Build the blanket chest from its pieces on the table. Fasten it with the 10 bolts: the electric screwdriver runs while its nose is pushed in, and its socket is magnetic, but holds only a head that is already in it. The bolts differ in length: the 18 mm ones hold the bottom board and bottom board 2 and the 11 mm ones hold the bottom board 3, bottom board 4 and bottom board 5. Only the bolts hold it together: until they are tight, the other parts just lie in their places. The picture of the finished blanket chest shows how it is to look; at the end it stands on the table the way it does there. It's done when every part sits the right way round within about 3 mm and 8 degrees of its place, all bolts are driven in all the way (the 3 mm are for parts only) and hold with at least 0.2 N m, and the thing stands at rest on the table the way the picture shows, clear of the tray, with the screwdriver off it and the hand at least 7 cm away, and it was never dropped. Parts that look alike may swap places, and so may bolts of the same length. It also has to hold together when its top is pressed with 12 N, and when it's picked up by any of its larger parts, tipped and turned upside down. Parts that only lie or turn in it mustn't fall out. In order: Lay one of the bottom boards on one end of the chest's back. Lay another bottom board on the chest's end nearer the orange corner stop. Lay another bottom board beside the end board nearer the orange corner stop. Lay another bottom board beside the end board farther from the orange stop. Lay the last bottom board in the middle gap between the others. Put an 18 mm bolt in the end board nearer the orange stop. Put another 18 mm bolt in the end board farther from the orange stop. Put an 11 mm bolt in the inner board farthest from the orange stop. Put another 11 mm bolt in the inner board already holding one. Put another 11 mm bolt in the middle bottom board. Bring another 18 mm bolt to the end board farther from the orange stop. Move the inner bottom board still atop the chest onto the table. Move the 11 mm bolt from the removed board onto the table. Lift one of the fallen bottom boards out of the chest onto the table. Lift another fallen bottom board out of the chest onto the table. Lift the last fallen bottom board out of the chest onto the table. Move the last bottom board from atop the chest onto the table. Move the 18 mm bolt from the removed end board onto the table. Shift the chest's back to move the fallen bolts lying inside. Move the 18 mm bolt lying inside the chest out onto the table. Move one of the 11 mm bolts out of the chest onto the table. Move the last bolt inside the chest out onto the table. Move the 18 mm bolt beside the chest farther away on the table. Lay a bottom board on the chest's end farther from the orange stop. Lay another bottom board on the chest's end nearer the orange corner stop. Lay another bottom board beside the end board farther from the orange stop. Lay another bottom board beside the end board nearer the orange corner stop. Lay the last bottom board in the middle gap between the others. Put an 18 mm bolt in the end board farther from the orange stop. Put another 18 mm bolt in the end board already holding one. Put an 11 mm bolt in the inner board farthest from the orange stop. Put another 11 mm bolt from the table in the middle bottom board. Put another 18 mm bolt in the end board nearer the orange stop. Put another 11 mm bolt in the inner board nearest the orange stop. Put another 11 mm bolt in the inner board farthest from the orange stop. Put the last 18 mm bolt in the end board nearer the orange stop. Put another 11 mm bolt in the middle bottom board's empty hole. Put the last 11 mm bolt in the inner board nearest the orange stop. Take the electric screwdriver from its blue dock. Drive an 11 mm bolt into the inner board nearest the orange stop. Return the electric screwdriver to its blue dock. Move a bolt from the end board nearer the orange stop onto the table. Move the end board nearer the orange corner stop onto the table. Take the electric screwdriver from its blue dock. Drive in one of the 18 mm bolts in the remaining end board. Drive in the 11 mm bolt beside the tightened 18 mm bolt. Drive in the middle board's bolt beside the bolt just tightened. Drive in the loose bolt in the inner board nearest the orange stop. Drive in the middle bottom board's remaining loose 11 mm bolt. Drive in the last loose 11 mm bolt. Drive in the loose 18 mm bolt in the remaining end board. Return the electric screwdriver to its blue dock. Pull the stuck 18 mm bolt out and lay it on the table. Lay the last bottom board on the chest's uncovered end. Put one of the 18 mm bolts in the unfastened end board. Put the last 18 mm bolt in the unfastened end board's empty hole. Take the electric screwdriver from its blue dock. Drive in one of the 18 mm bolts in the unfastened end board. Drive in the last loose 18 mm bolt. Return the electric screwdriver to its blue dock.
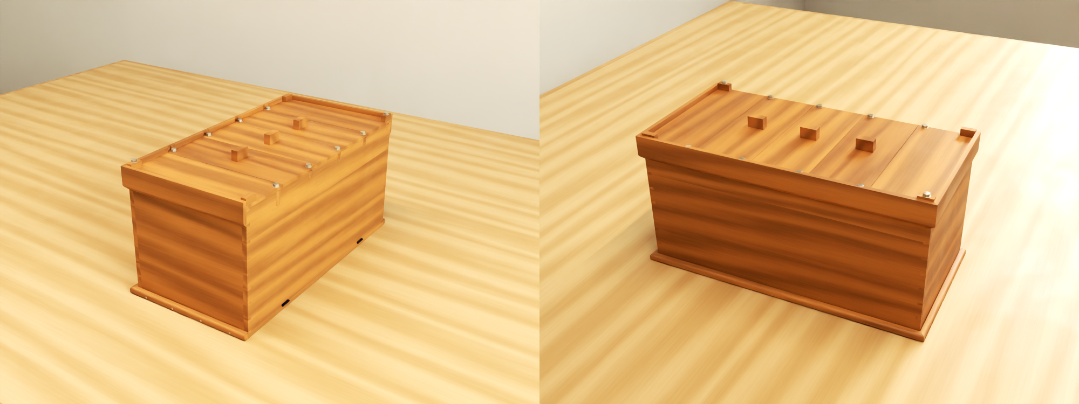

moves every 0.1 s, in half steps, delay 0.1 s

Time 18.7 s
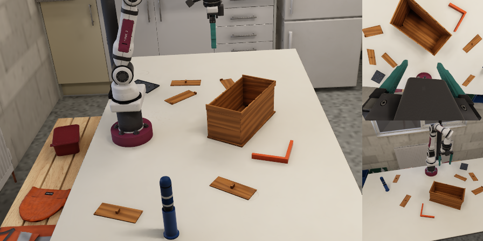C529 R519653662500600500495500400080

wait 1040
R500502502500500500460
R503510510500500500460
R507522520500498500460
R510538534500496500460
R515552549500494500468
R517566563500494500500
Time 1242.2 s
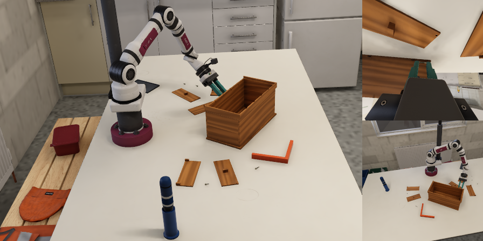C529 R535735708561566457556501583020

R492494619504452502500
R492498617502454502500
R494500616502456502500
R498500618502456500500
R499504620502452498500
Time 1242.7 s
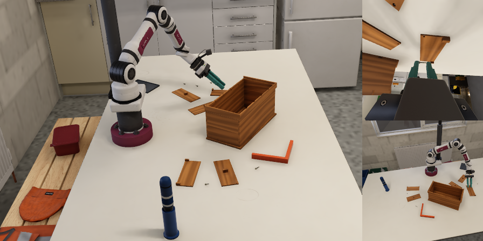C529 R534733739572568485519501598020

R496508618502450496500
R496514612504450496500
R496522602504452494500
R496530578502460494500
R497532552502470496500
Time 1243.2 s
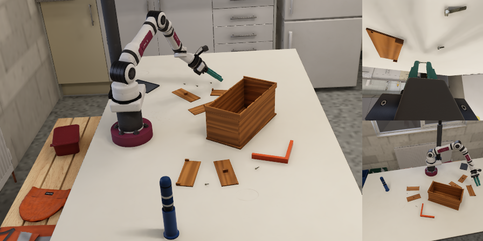C529 R532737767574565516478501598020

R498526528502482498500
R499518512502490500500
R500512504
R502508500
hold
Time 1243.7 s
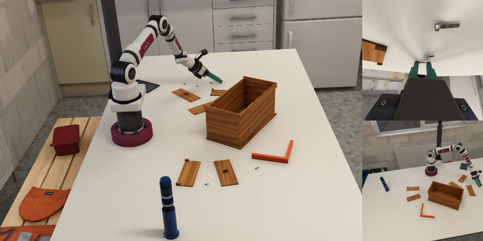C529 R532742773573564525467500594020

R500502500
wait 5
R500502500500500500490
hold
R500502500500500500515
R500502500500500500509
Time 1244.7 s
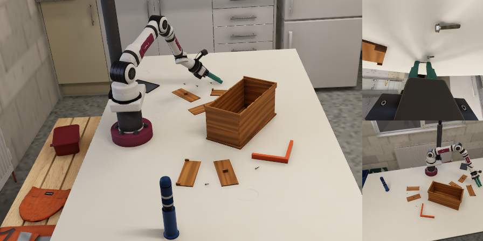C529 R532743773573564525467500594020

hold
hold
hold
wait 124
R500498500
R502490498500502502493
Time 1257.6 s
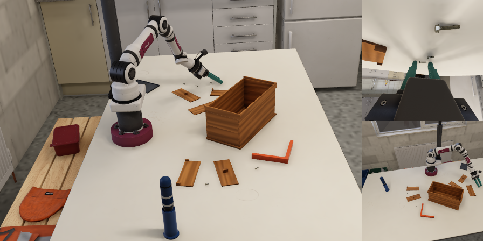C529 R532743773573564525467500594029

R502482498504506506500
R500480494511512511500
R496482492517520519500
R493484490521528525500
R493488486524536529500
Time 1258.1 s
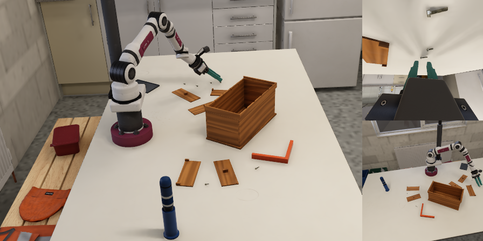C529 R531738771569569523478489597022

R493492482526542533500
R491490478526544535500
R489488477526544533500
R489486475524548533500
R489488475520548531500
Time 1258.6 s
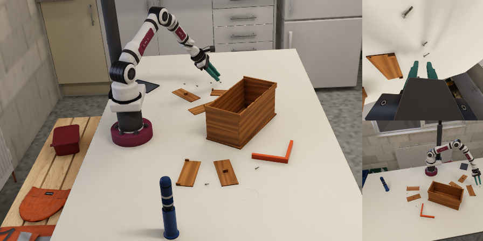C529 R529735766555582518522466591022

R487490475518550531500
R484490473518550531500
R484490473516552531500
R486492471514552529500
R486496473512554529500
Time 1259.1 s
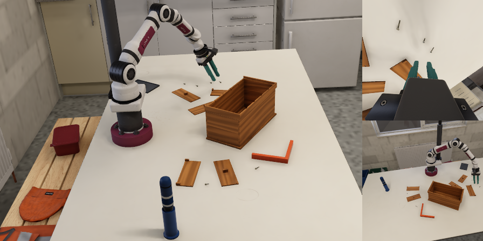C529 R526733759537592511568465564022

R486500473510554528500
R487502475506554528500
R489504477503556526500
R491506478503556526500
R489510481501556524500
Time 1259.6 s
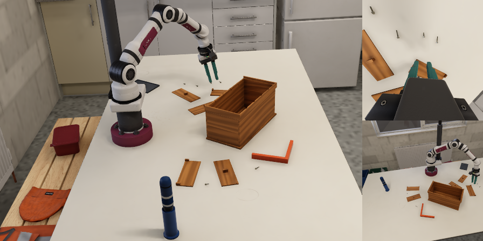C529 R523733752518598504596482520022

R489514483499552522500
R491516486499544520500
R495514490499532514500
R498510494498522508500
R498506496498512504500
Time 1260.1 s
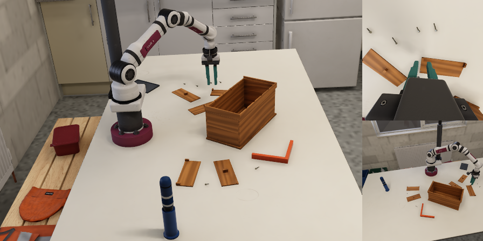C529 R520736748502600500598498482022

hold
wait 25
R500500500500500500496
R500502500
R500506500
R500514500500500500506
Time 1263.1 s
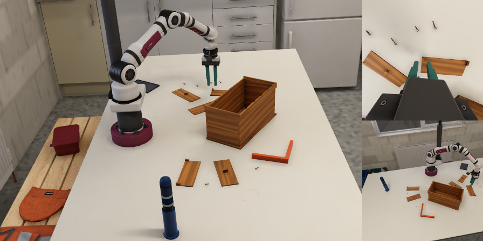C529 R520737748500600500598500478022

R500522502
R500526502
R500526502
R500520500
R498514498
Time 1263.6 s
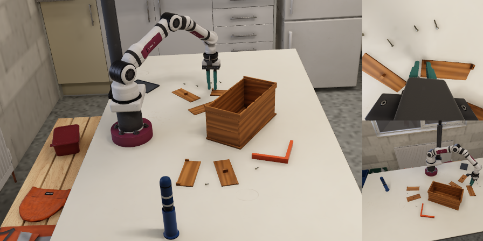C529 R520743748500600499598500478018

hold
R500502500
hold
R500500500500500500482
hold
hold
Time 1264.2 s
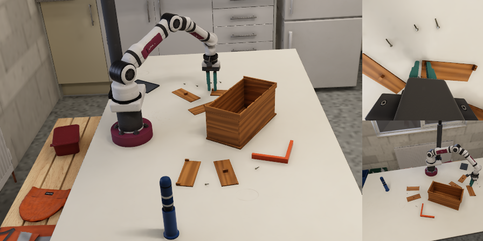C529 R520744748500600500598500478014

hold
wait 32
R500498500
R500490500
R502472498
R504450494500502500500
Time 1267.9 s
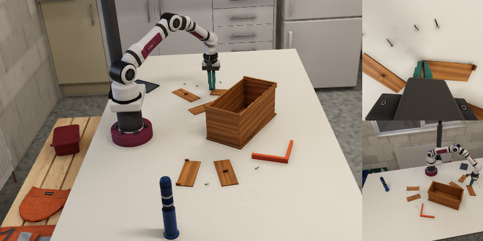C529 R520742748500600500598500478005

R507430488500504500500
R513414481500508502500
R518404471498510502500
R524400461498510500500
R529404452498510500500
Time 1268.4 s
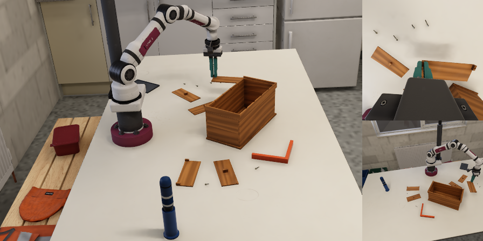C529 R523722743500600500596500473005

R535412448498512502500
R539422438498514500500
R542434428498516500500
R546448417498516500500
R551464411498518500500
